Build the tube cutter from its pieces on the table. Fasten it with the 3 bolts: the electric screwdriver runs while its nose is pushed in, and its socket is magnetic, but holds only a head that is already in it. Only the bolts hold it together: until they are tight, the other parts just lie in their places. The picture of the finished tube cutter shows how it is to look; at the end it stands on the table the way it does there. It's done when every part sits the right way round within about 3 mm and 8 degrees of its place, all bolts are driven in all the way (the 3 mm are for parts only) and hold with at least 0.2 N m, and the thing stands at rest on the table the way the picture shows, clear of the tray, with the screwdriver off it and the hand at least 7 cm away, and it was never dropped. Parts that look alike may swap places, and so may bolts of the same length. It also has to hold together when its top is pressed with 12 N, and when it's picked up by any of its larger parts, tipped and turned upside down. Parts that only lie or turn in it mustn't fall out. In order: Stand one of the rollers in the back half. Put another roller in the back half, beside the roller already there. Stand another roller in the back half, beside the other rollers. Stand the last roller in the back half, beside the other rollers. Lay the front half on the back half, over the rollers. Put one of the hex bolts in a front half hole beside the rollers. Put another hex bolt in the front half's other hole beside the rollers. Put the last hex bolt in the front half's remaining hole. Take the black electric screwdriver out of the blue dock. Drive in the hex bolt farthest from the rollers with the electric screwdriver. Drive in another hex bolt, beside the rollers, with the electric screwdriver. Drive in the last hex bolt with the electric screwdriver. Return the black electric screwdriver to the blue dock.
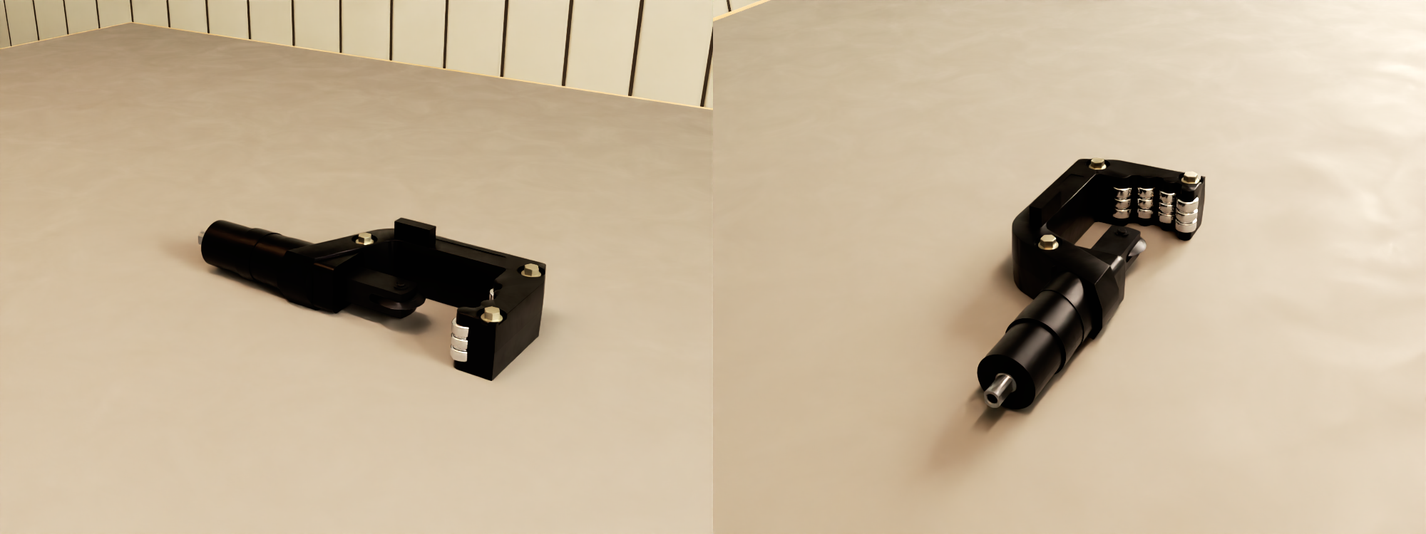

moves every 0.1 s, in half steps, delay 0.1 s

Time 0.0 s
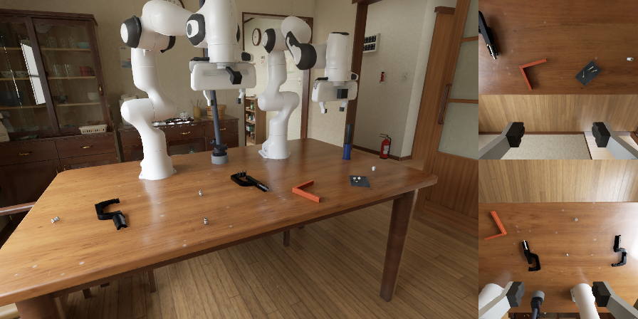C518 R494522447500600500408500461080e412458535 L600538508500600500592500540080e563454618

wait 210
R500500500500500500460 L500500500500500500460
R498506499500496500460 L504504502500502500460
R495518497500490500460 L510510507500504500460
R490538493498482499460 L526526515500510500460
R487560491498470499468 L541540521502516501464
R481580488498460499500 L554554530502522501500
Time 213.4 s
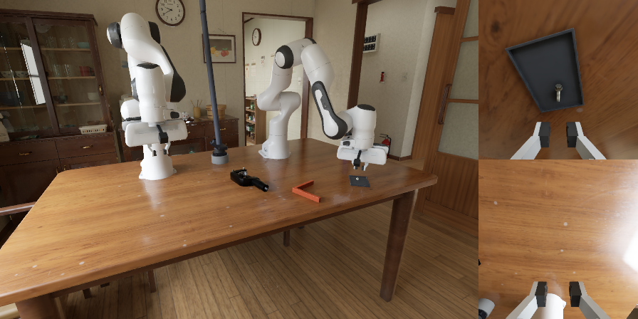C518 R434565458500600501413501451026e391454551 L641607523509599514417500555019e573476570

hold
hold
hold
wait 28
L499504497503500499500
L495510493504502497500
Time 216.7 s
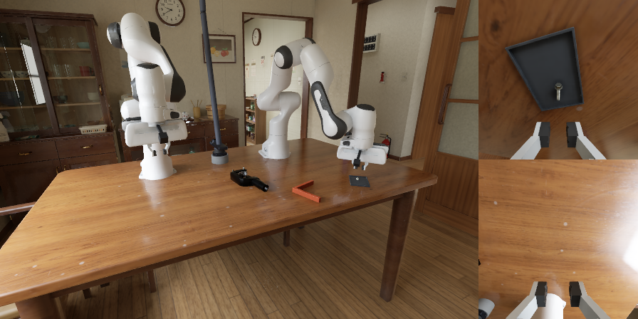C518 R434565458500600501413501451026e391454551 L641607523509598515416500555019e572476569

L490518488507502495500
L489526486511500492500
L488532483513500493500e471536463
L491530487510502494500e469538464
L495524488507502495500
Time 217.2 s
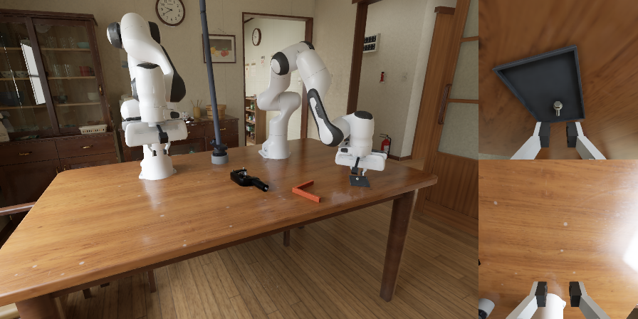C518 R434565458500600501413501451026e391454551 L639613520514596523417499555019e567482563

L496520494e485522481
L498514499
L499508502
L500504500
hold
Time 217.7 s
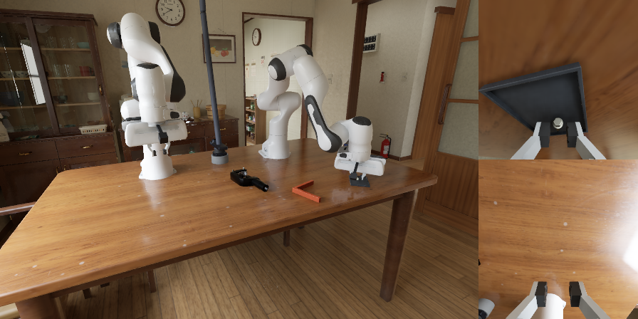C518 R434565457500600501413501451026e391454551 L638616519516596525417499556019e564487559

hold
L500500500500500500481
hold
hold
hold
hold
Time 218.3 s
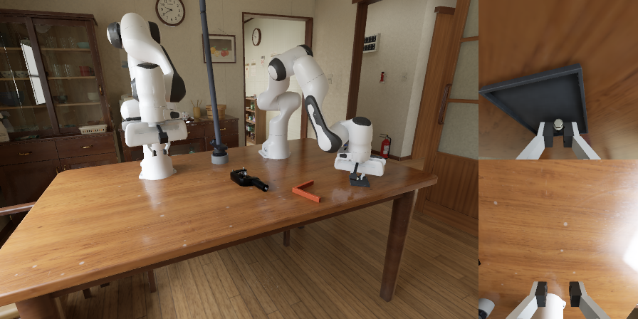C518 R434565458500600501413501451026e391454551 L638617519516596525417499556011e564487559

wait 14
L500498500
L500492500
L497486501497500501500
L487480500496502503500
L470476498493504505500
L447474494487506509500
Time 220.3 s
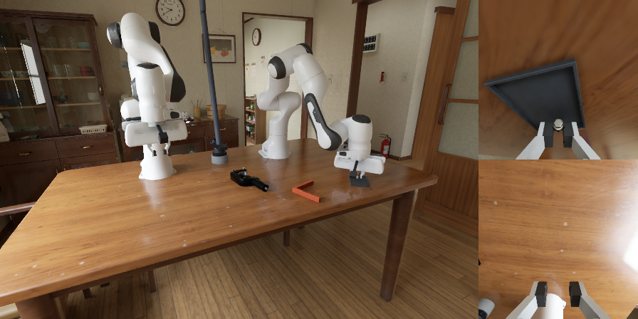C518 R434565458500600501413501451026e391454551 L637614519515596523417500556011e564485560

L428478495481508515500
L410484493477512520500
L399490492473514522500
L394494492473514522500
L392494493474512525500
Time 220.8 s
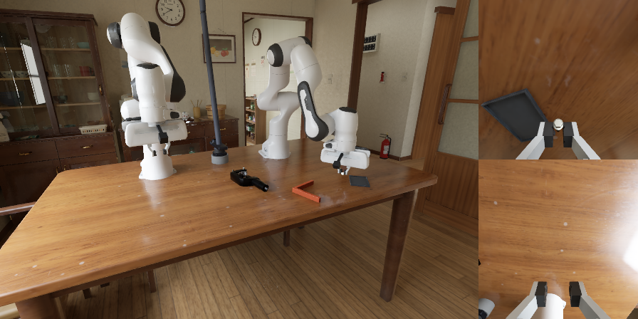C518 R434565457500600501413501451026e391454551 L617609517504600505423500564011e565473572

L390494492476512526500
L390492492476514526500
L392492493475514528500
L394490494477514529500
L394492494478514529500
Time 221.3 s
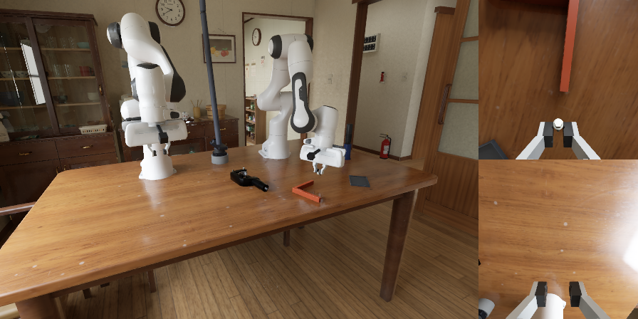C518 R434565458500600501413501451026e391454551 L589607515482597482431501573011e568467581

L392490493478514529500
L390490496478514529500
L388490495478514529500
L391492494479514532500
L394490494481516533500
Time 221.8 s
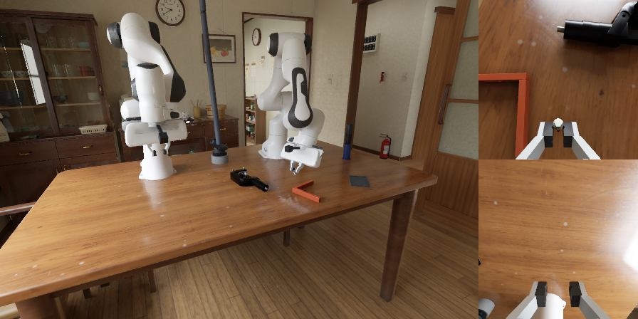C518 R434565458500600501413501451026e391454551 L561604514457584467441501581011e566465584

L396490493481516533500
L394490492481514533500
L392492493483514534500
L394490494484514532500
L399490496485514530500
